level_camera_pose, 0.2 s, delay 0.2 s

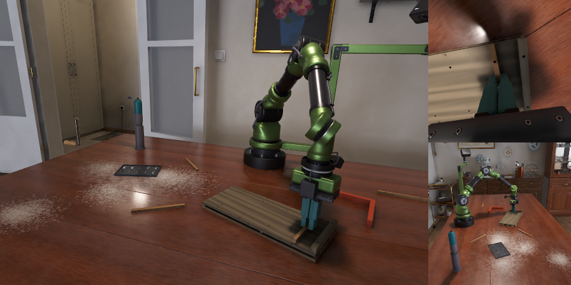R 232 336 530, 0 100 -1, 76 -1 -65, 6. Camera 371, 1 27 96, 100 -3 0
R558584383500600499576499435006

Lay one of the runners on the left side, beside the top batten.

R558585383500600499576499435004
